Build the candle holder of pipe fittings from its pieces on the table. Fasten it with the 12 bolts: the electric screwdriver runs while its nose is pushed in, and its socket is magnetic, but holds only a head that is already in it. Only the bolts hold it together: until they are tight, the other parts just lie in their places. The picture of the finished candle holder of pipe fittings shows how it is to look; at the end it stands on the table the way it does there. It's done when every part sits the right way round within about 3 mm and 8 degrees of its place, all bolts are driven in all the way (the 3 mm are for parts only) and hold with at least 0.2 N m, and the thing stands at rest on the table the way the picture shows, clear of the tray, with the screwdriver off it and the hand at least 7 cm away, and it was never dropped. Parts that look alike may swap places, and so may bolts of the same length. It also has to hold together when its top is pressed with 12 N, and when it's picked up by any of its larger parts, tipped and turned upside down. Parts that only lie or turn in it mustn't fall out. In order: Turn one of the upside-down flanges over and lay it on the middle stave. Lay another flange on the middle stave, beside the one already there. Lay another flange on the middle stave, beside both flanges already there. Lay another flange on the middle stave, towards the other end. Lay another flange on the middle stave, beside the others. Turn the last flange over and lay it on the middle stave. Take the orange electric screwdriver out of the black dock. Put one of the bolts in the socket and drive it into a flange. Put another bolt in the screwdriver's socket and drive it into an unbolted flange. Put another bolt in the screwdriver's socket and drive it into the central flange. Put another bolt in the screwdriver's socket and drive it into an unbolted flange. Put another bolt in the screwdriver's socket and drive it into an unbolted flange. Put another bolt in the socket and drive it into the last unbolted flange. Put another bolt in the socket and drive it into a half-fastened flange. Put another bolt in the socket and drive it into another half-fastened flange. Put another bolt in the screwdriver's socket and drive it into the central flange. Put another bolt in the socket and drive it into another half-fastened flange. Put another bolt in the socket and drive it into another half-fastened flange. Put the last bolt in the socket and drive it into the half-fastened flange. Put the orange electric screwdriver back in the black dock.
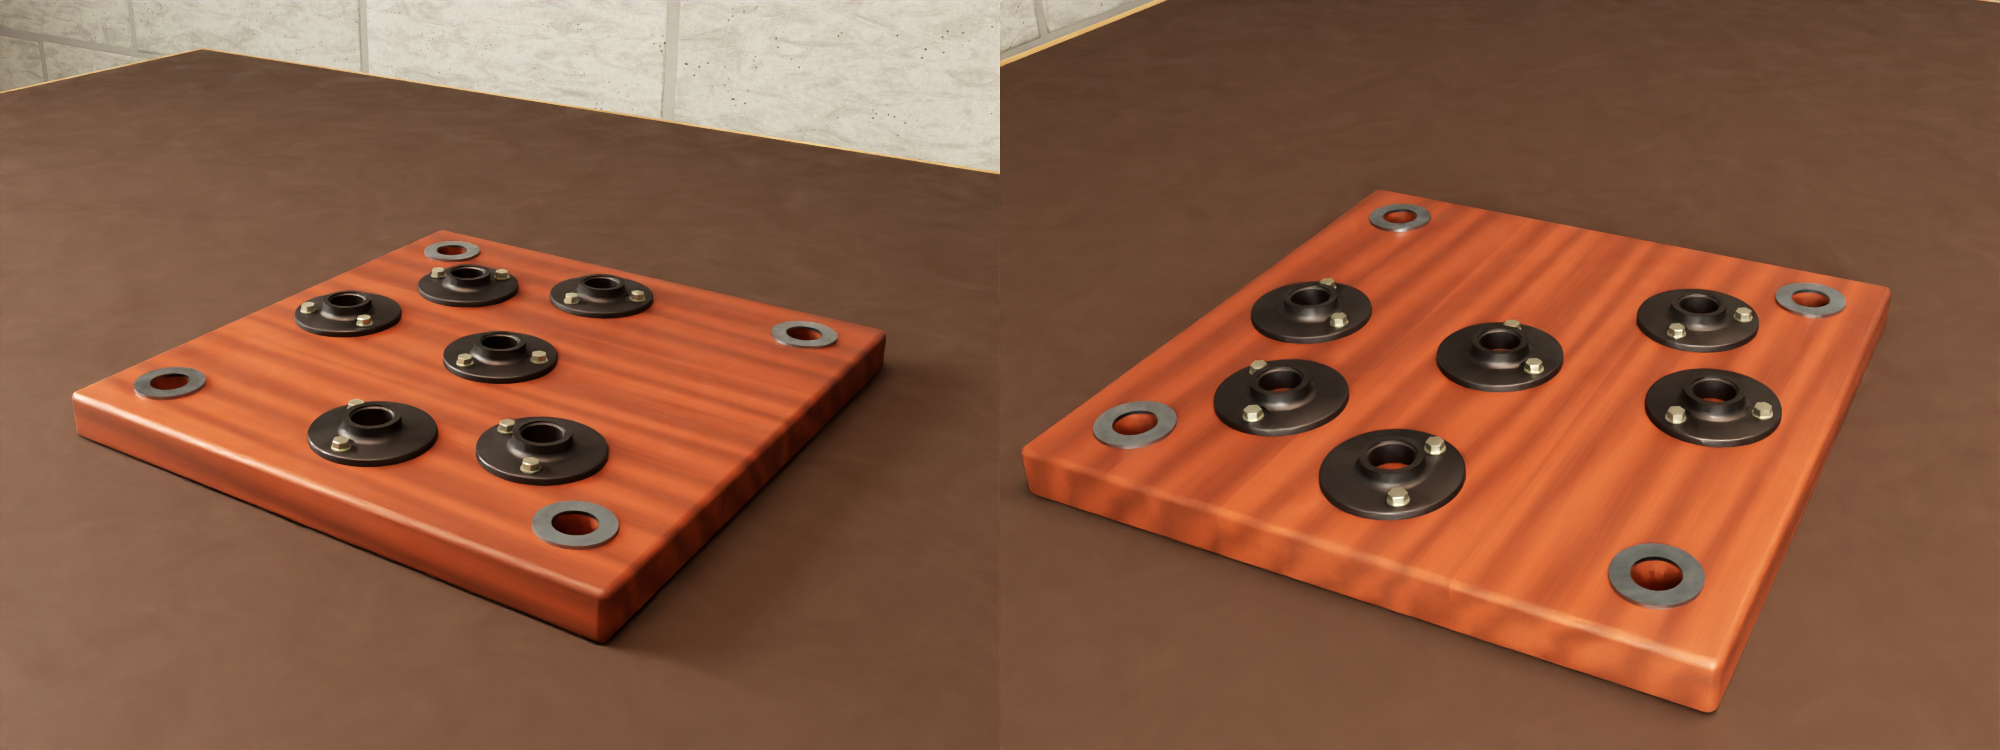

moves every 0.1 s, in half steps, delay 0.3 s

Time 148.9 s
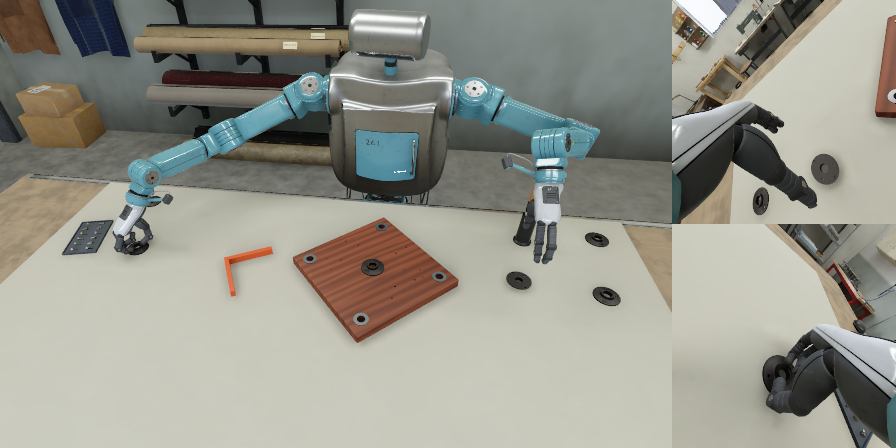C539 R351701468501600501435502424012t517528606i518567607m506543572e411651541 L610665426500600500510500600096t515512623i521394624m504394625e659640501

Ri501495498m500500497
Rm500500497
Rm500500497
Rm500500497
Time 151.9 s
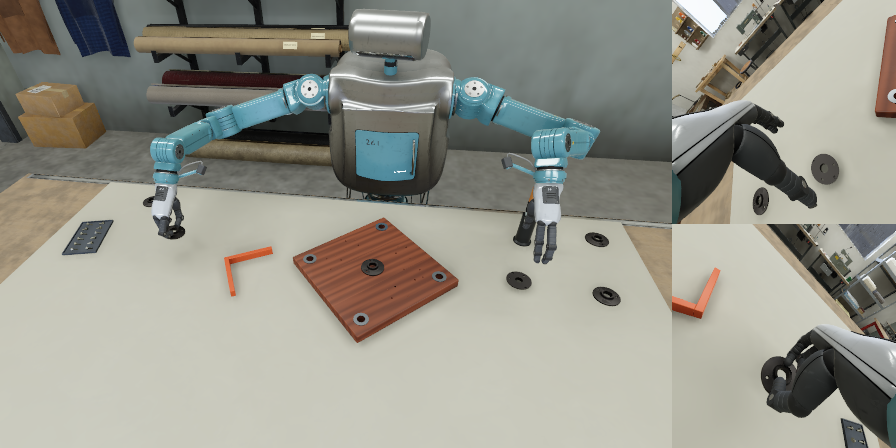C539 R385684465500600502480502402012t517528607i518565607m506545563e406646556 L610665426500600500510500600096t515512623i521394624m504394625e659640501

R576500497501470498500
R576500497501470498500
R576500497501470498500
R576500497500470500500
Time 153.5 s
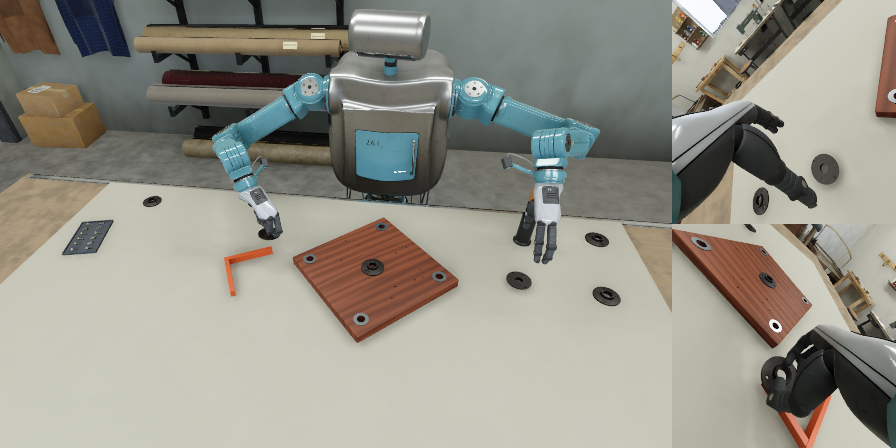C539 R452684462498600502565503424012t517529607i518565607m506545563e413656542 L610665426500600500510500600096t515512623i521394624m504394625e659640501

R576500497500470500500
R576500497500470500500
R576500497500470500500
R577498495498470499500
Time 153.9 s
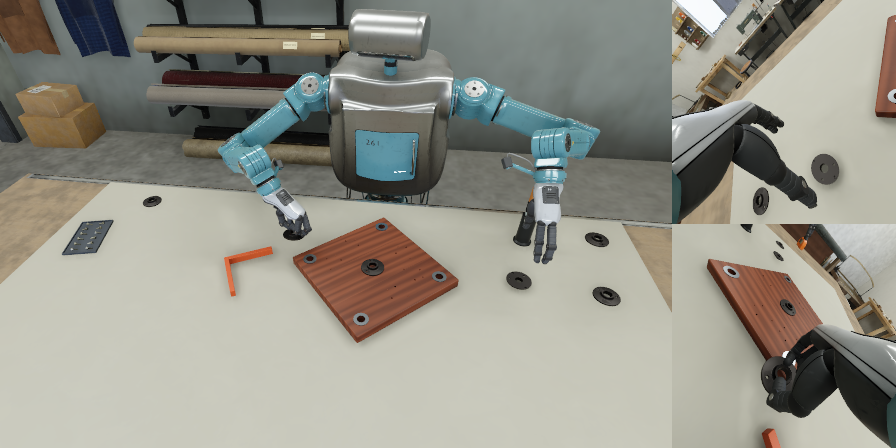C539 R468684461498600502580503441012t517529607i518565607m506545563e419660532 L610665426500600500510500600096t515512623i521394624m504394625e659640501

R578500497501470498500
R576504499501470498500
R572510497500472500500
R566518497500474500500
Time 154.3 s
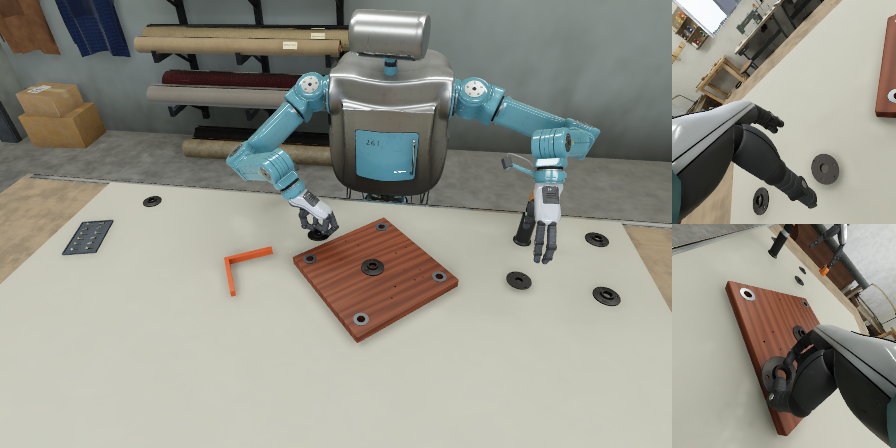C539 R485684460497600501592503460012t517529607i518565608m506545563e427662522 L610665426500600500510500600096t515512623i521394624m504394625e659640501

R553522498498478499500
R536524499498486499500
R521520498500492500500
R511514499
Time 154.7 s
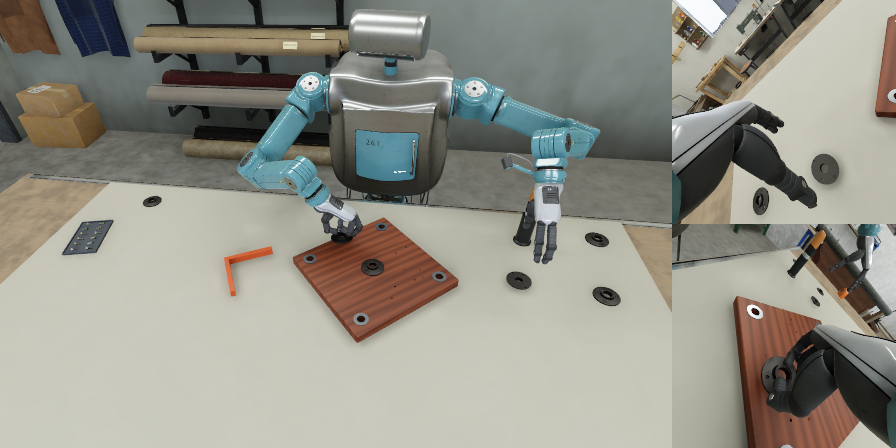C539 R500687459497600501598503480012t517529607i518565608m506545563e436664513 L610665426500600500510500600096t515512623i521394624m504394625e659640501

R502508501
hold
hold
hold
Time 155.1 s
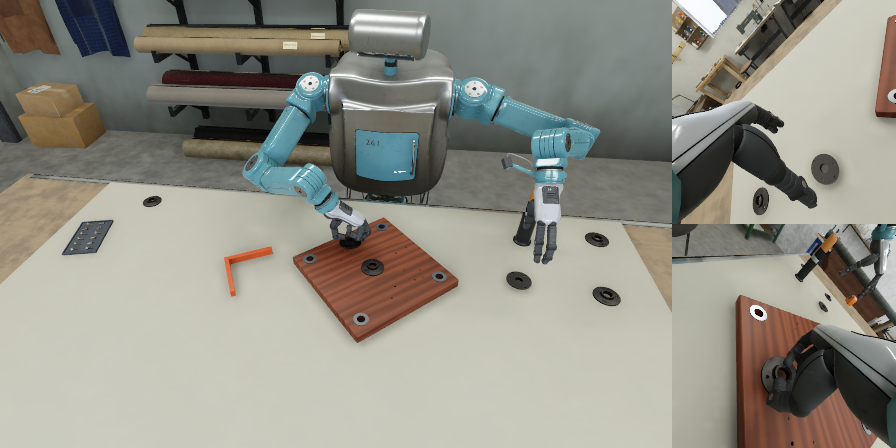C539 R504691459497600500599503485012t517529607i518565608m506545563e441666511 L610665426500600500510500600096t515512623i521394624m504394625e659640501

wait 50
R502500501502500501500
R503500499506500502500
R501502498508498500500
R501502498510498501500
R502504501512500502500
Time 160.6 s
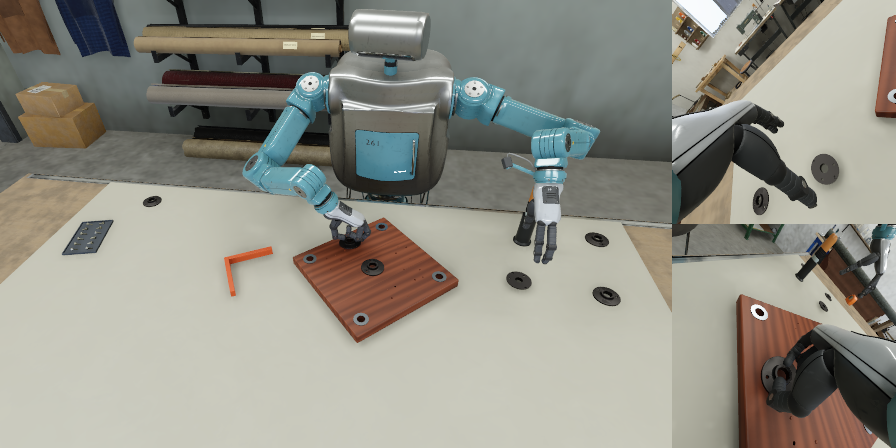C539 R504692459497600501599503485012t517529607i518565608m506545563e441666511 L610665426500600500510500600096t515512623i521394624m504394625e659640501

R503504499511500504500
R501504498510500503500
R501504498508500502500
R500504500
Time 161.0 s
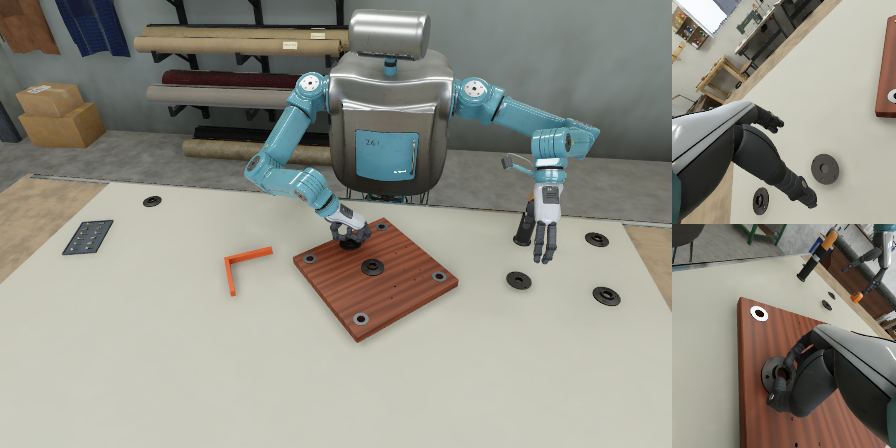C539 R504692459496600508599505486012t517529607i518565608m506545563e443665509 L610665426500600500510500600096t515512623i521394624m504394625e659640501

R500504500
R500506500
R500506500
hold
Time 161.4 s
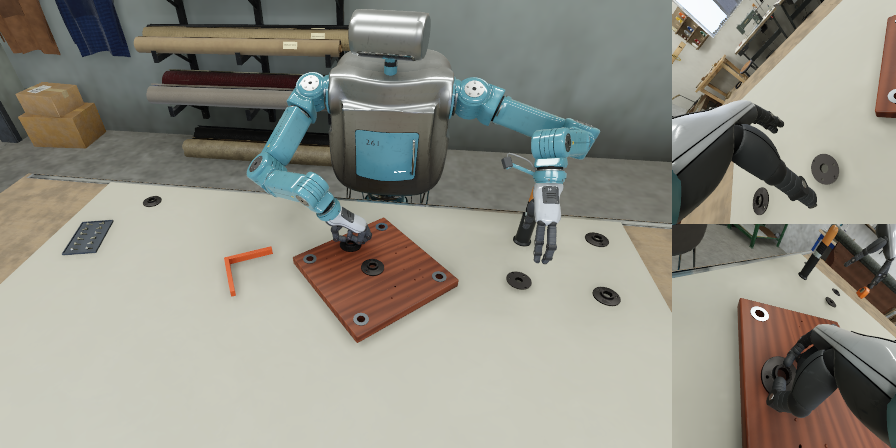C539 R504693459495599514599507487012t517529607i518565608m506545563e444664507 L610665426500600500510500600096t515512623i521394624m504394625e659640501

R500500500
hold
hold
hold
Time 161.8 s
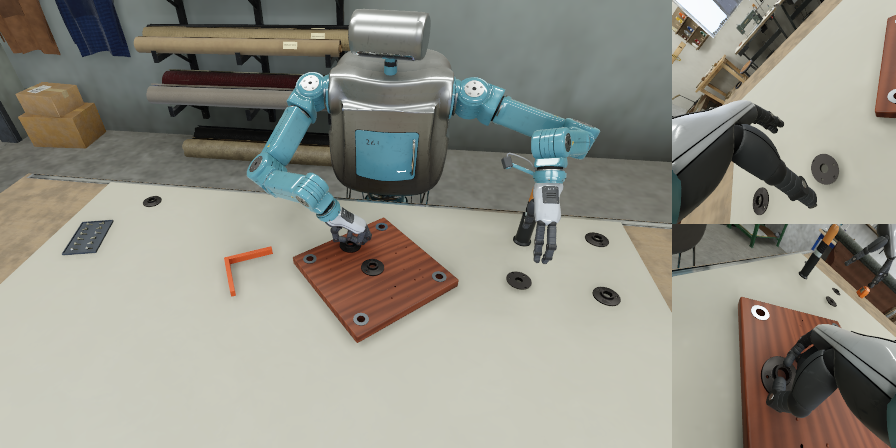C539 R504694459495599514599507486012t517528606i518565607m506545563e444664508 L610665426500600500510500600096t515512623i521394624m504394625e659640501

hold
hold
hold
hold
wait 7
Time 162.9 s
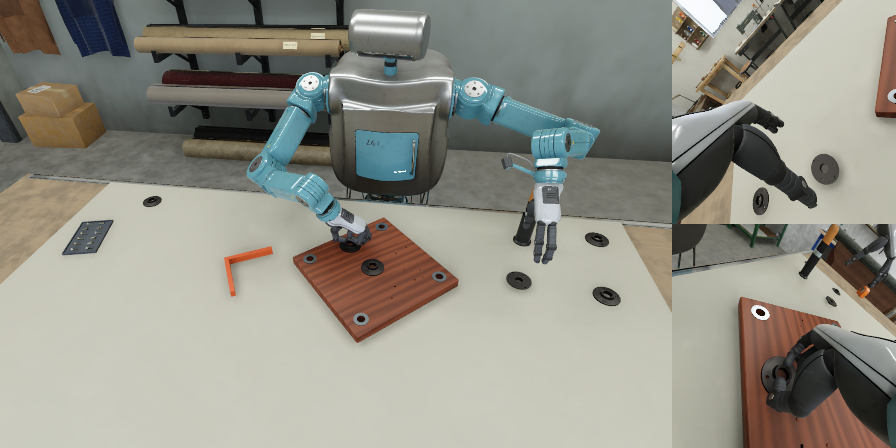C539 R504694459495599514599507486012t517528606i518565608m506545563e444664508 L610665426500600500510500600096t515512623i521394624m504394625e659640501

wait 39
R500498500
R500496500501500498500
hold
R502500501503498499500
R502502501503498499500
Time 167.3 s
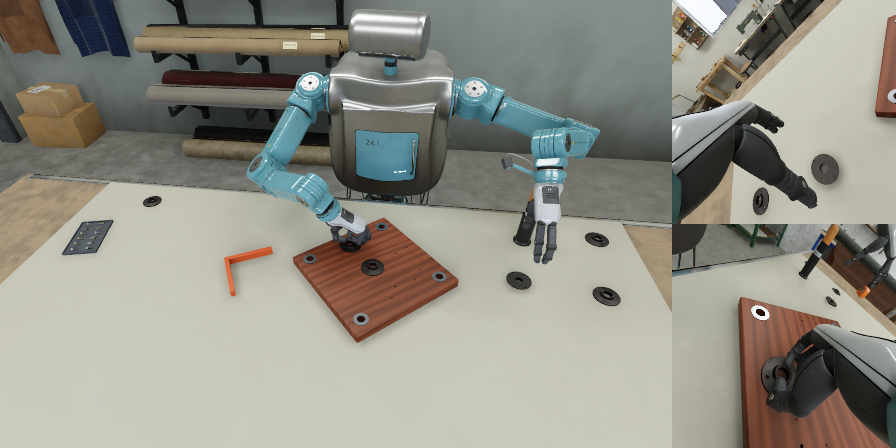C539 R504694459495599514599507487012t517529606i518565608m506545563e444664508 L610665426500600500510500600096t515512623i521394624m504394625e659640501

R500502500
R500504500
R500506500
R500500500
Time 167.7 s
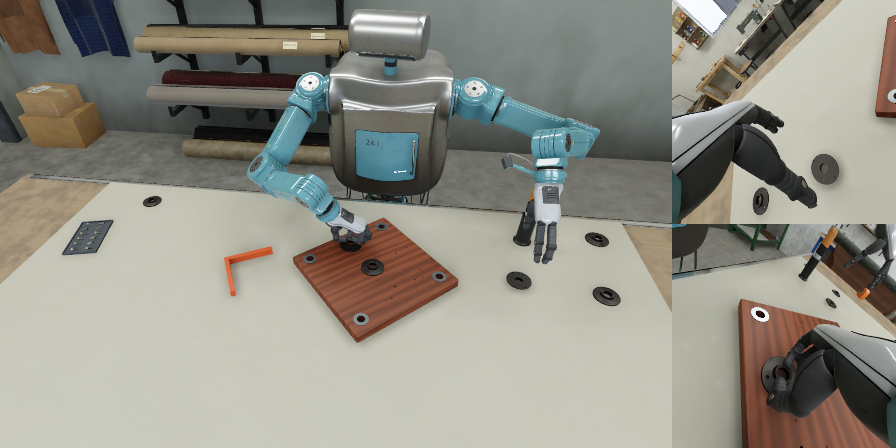C539 R504693459496599515599506487012t517529606i518565608m506545563e445664507 L610665426500600500510500600096t515512623i521394624m504394625e659640501

hold
hold
hold
hold
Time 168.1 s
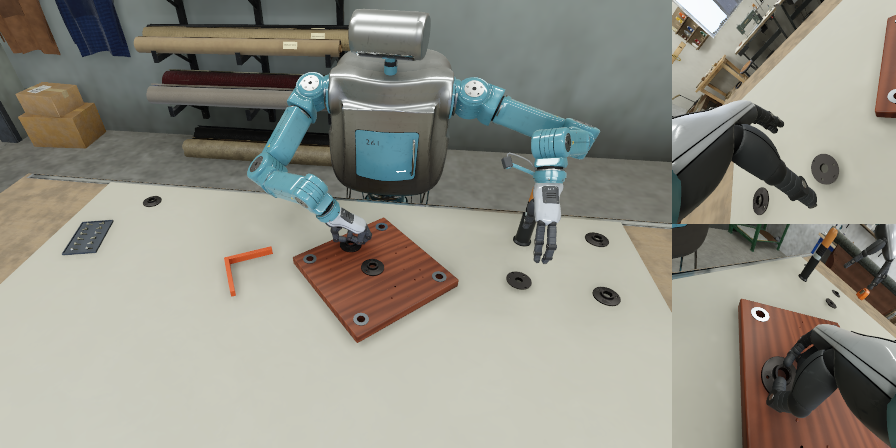C539 R504693459496599515599506487012t517529606i518565608m506545563e445664507 L610665426500600500510500600096t515512623i521394624m504394625e659640501

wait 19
Rt501506498
hold
hold
hold
hold
hold
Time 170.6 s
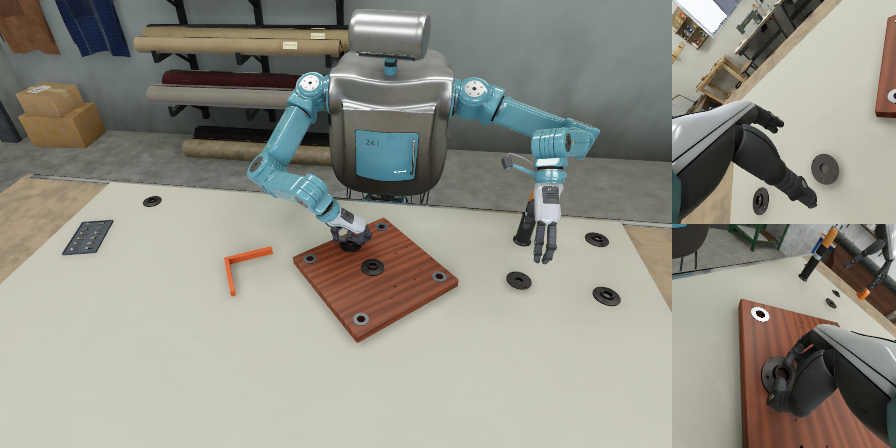C539 R504693459496599515599506487012t517529606i518565608m506545563e445664507 L610665426500600500510500600096t515512623i521394624m504394625e659640501

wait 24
R500498500
hold
R500498500501502498500
hold
R500502500
R500504500500502500500
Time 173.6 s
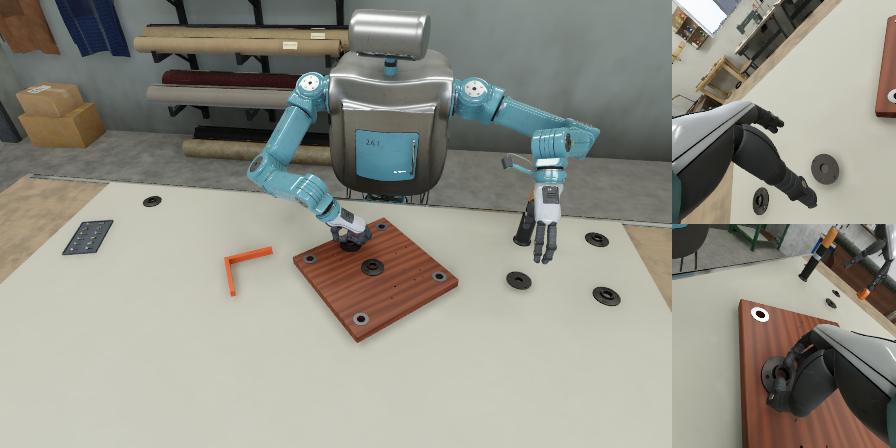C539 R504693459496599515599506487012t517529607i518565608m506545563e445664507 L610665426500600500510500600096t515512623i521394624m504394625e659640501

R500506500
hold
R500500500
hold
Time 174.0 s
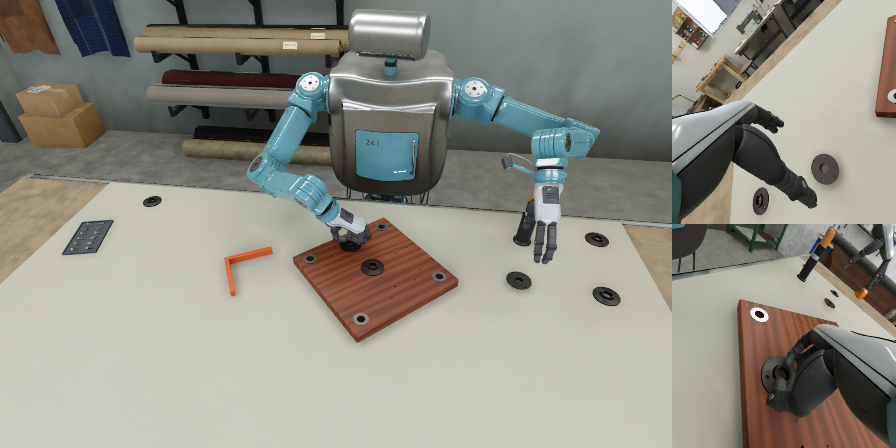C539 R504693459497599515599505486012t517529607i518565607m506545563e444665508 L610665426500600500510500600096t515512623i521394624m504394625e659640501

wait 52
R500498500
hold
R499496502
R497498501
R498502499502498501500
R500506500
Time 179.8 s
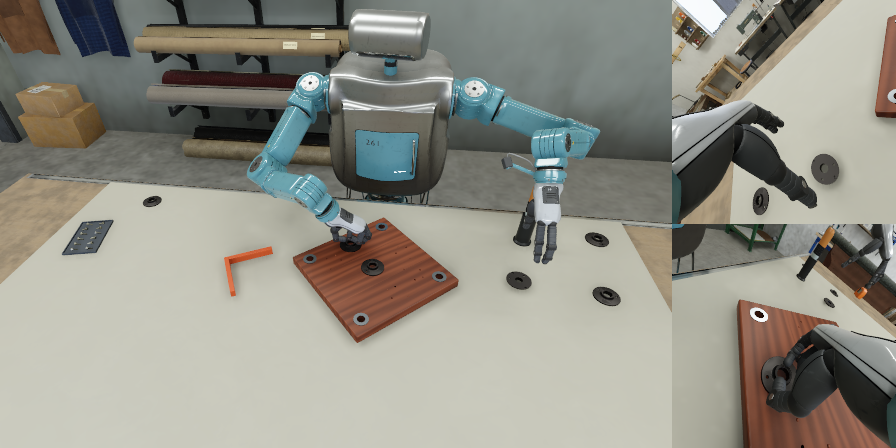C539 R504693459497599515599505486012t517529607i518565607m506545563e444665508 L610665426500600500510500600096t515512623i521394624m504394625e659640501

R500506500
hold
R500504500
hold
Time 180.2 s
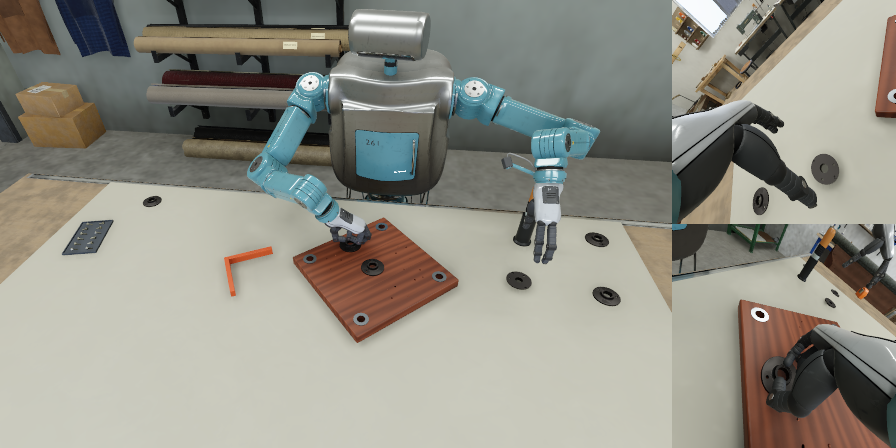C539 R504693459497599516599506487012t517529607i518565607m506545563e445665507 L610665426500600500510500600096t515512623i521394624m504394625e659640501

R500500500
hold
hold
hold
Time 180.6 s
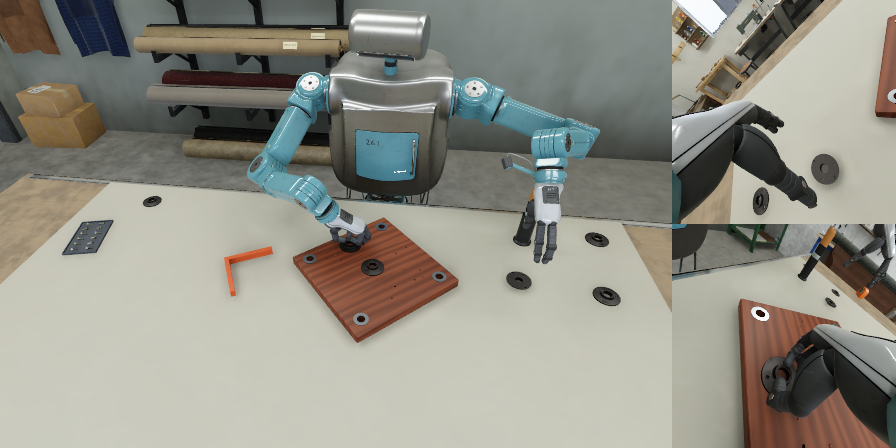C539 R504694459496599516599506487012t517529606i518565608m506545563e445665508 L610665426500600500510500600096t515512623i521394624m504394625e659640501

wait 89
Rt501504498i500496498
Rt500502499i500498499
Rt500499500i500501500
hold
Rt500497500i500502500
Rt500497500i500503500
Rt499494500i499506500m500500501
Rt499494500i499509500m500499505
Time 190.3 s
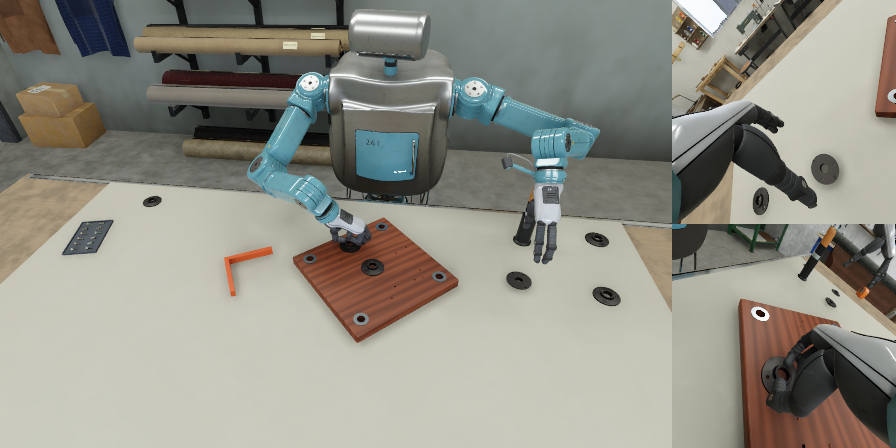C539 R504694459497599516599506487013t517528606i518566607m506545563e445665507 L610665426500600500510500600096t515512623i521394624m504394625e659640501

Ri499506500m500498507
Ri500502500m500498508
Rm500500506
R500498500i500499500m500500505
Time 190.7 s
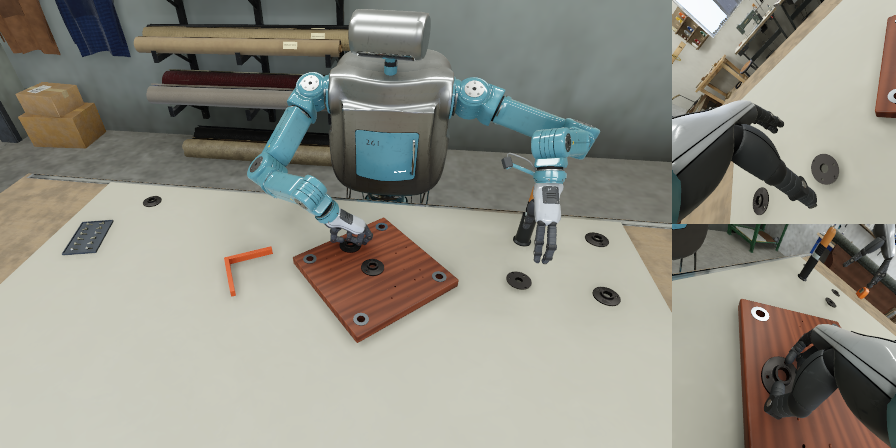C539 R504694459497599516599506487022t517521606i517573607m506544565e445665508 L610665426500600500510500600096t515512623i521394624m504394625e659640501

R499494502
R495484503498502499500
R488474505498506499500
R469464513500514500500
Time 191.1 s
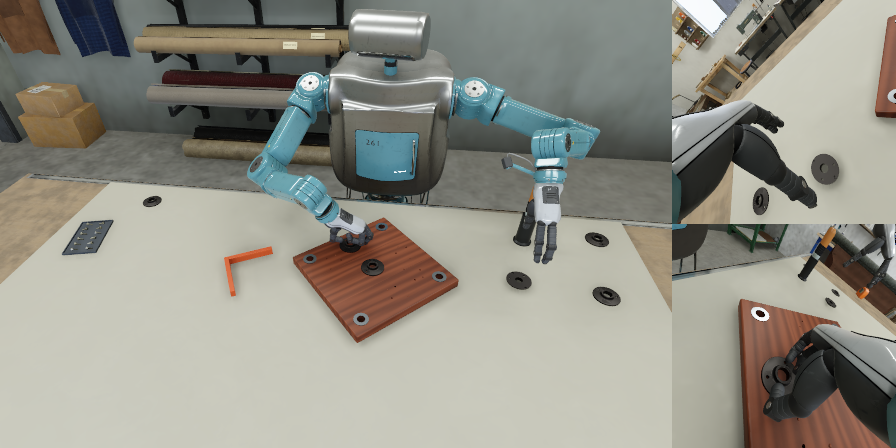C539 R504693459497599516599506487023t516520606i517573607m506543573e445665507 L610665426500600500510500600096t515512623i521394624m504394625e659640501

R450460520500520500500t500502500i500499500
R428466528498528499500t500503500i500498500
R414474534498534499500t501506499i501495499m500500497
R404486539497536501500t501509498i501492497
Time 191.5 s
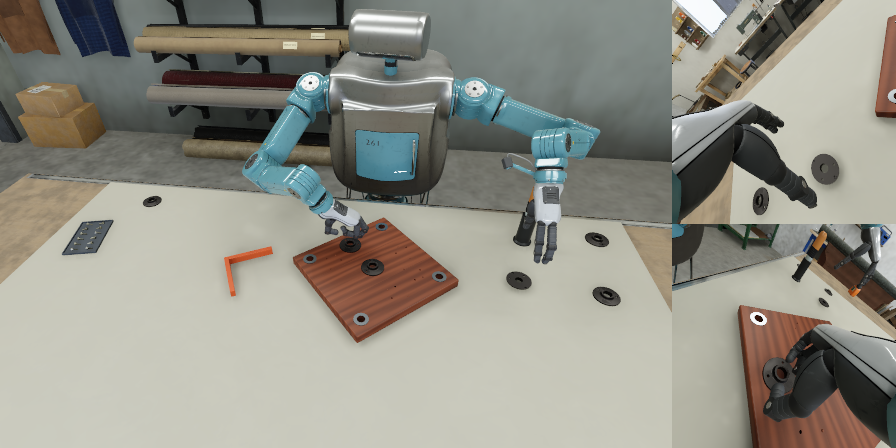C539 R499687461498599515598505480023t516520606i517573607m506543574e441663509 L610665426500600500510500600096t515512623i521394624m504394625e659640501

R400494540497536501500t500499500i500501500m500500501
R400500540499536502500
R400500540500536500500i499505502
R400500540498536499500
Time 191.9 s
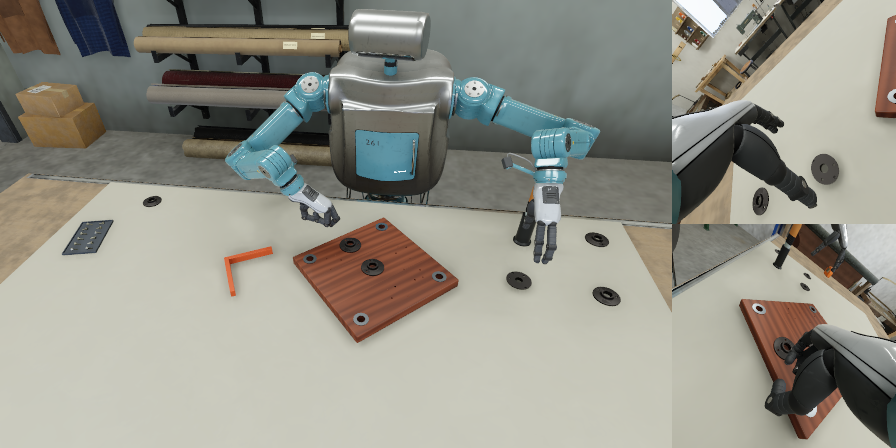C539 R481683469501599513590505456013t517527605i517567606m506543572e426662523 L610665426500600500510500600096t515512623i521394624m504394625e659640501

R400500538497536501500
R401500541499536502500
R401500541499536502500
R411500535499532502500
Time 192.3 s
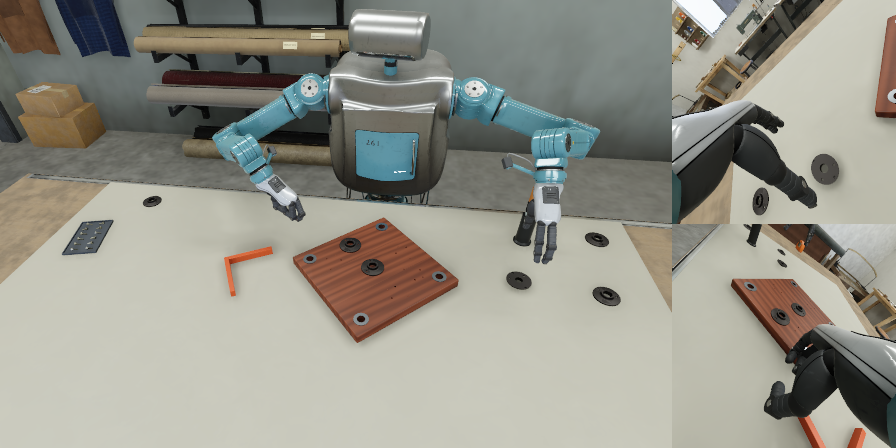C539 R459682478504599510574504433020t517522606i517572608m506543575e412657545 L610665426500600500510500600096t515512623i521394624m504394625e659640501

R428500530499526502500e484332564
R433500527499526502500
R420498529499532504500
R405498535497536503500
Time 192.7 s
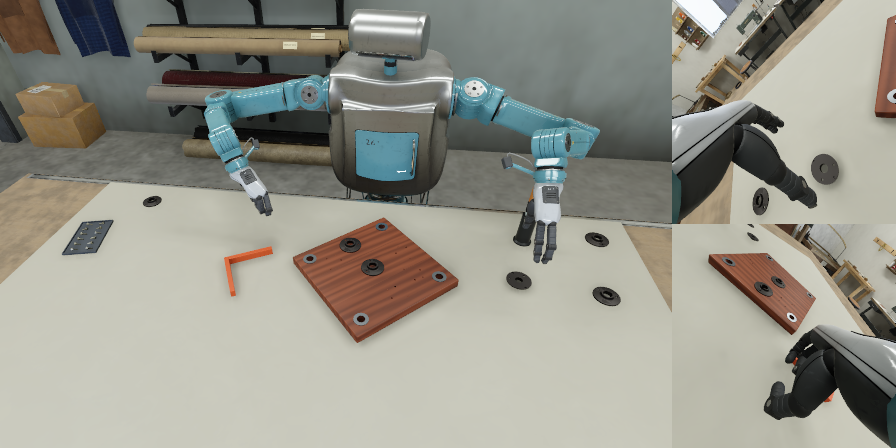C539 R440682486506599508556504417021t517522606i517572608m506543575e404638567 L610665426500600500510500600096t515512623i521394624m504394625e659640501

R398500539497538503500
R396500539499538504500
R400500538499536502500e515470532
R400500540499536502500
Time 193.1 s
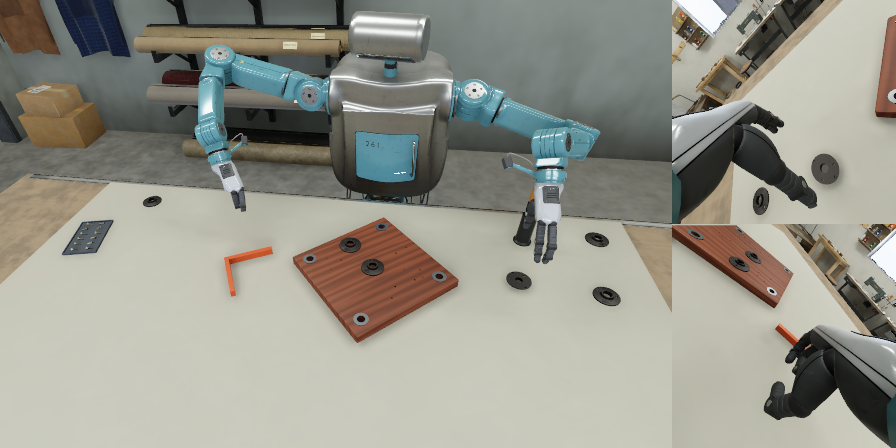C539 R422682493506600506534503406021t517522606i517572608m506543575e407607576 L610665426500600500510500600096t515512623i521394624m504394625e660641500

R399500542499536504500
R400502540501536504500
R400502538501536504500
R401500541501538504500
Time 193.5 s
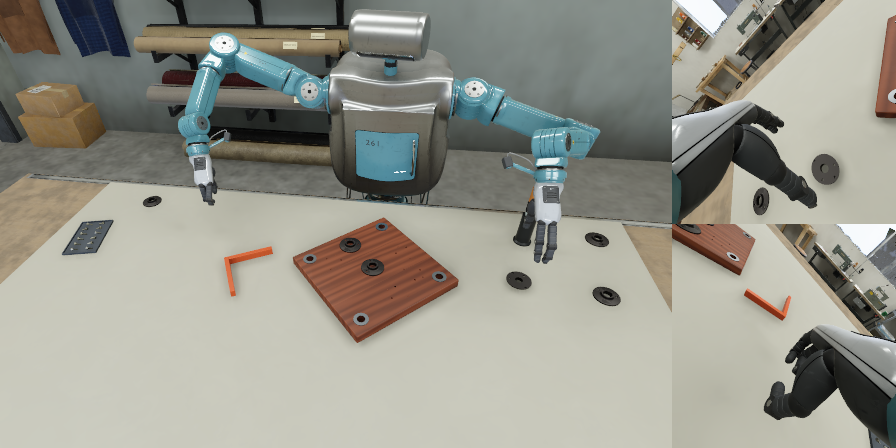C539 R401682501505600503507503400021t517522606i517572608m506543575e411601583 L610665426500600500510500600096t515512623i521394624m504394625e659640501

R401500541501538504500e501496503
R402500539501536504500
R403502537501536504500
R405504537499536502500
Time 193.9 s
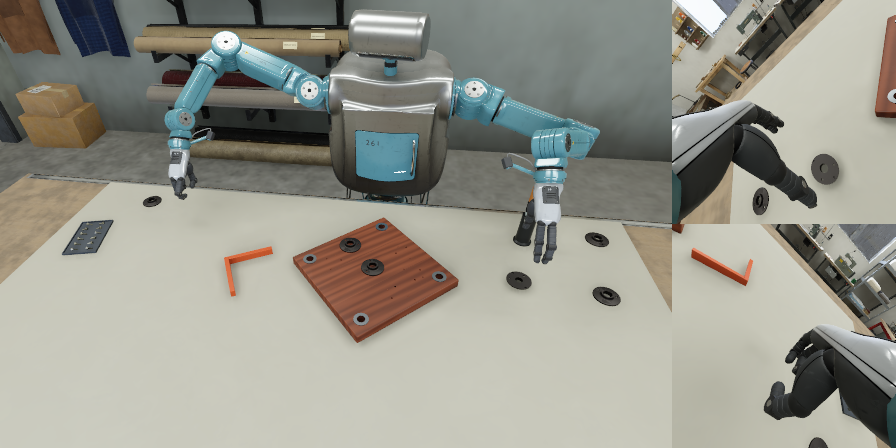C539 R379682510504600502479503402021t517522606i517572608m506543575e412600587 L610665426500600500510500600096t515512623i521394624m504394625e659641500

R406512538499536502500e489514482
R410522535501536504500
R424534529503530505500
R441542521501524504500
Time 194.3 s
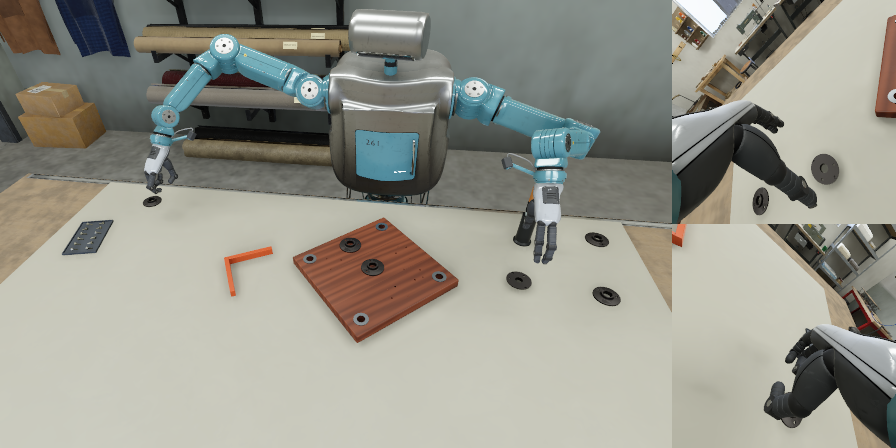C539 R358683519503600501454502411021t517522606i517572608m506543575e411602586 L610665426500600500510500600096t515512623i521394624m504394625e659640501

R462540513501516503500
R481532507501508503500
R493520502
R499512502
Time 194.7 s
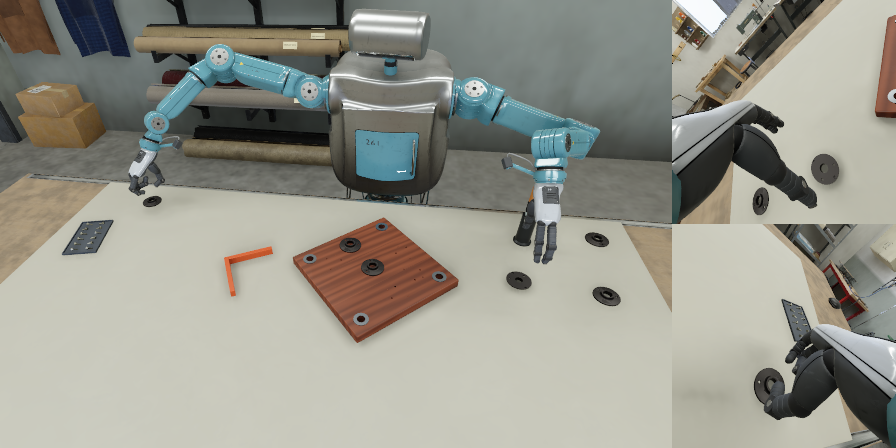C539 R343690525501600501436501423021t517522606i517572608m506543575e408608582 L610665426500600500510500600096t515512623i521394624m504394625e659640501

R500504500500500500500
hold
R501500498
hold
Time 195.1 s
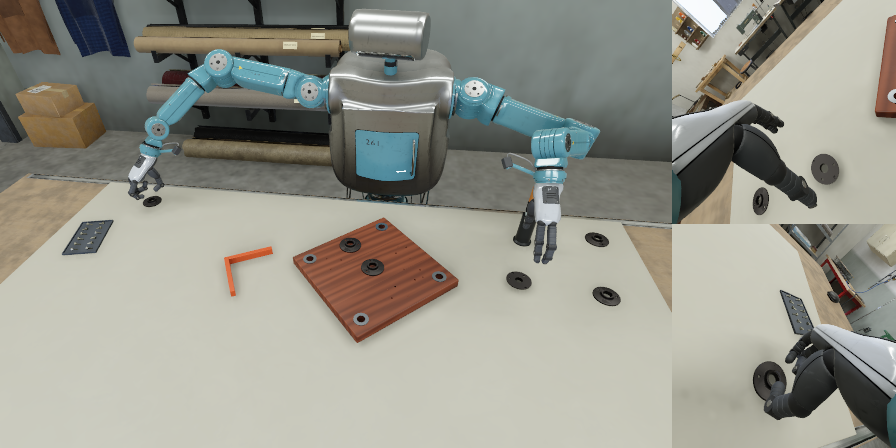C539 R342694525500600501435501424021t517522606i517572608m506543575e407612580 L610665426500600500510500600096t515512623i521394624m504394625e659640501

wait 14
R500502500
R500504500
R500510500
R500516500
